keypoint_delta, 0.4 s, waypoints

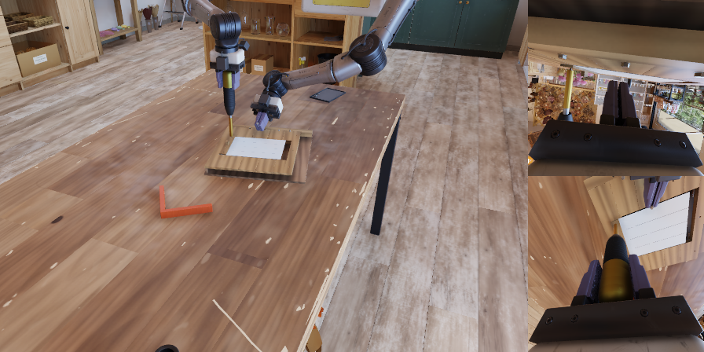R -111 430 1286, 1 100 1, 95 0 -32, 36. L -14 583 1313, -32 57 -76, 92 0 -39, 2. Base. Camera 650, 0 51 86, 100 0 0

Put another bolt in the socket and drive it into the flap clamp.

R500504501534500487467500509 L501504500504500500496500503
